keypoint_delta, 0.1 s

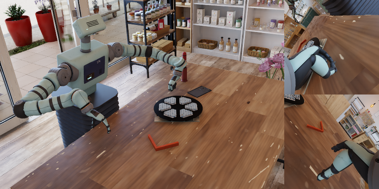R -271 858 1228, 1 100 0, 90 -1 -44, 81, tips 13 -11 103, 18 87 105, 3 89 105. L 151 989 1829, 6 100 4, 63 -7 77, 0, tips 15 -34 89, 16 -46 91, 6 -37 56. Base. Camera 1007, -3 48 88, 100 7 0

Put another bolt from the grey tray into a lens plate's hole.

R500500500500500500500500500t500500500i500501499m500500500 L494496503516499489516499489t500499499i500501499m500500500 B500500500
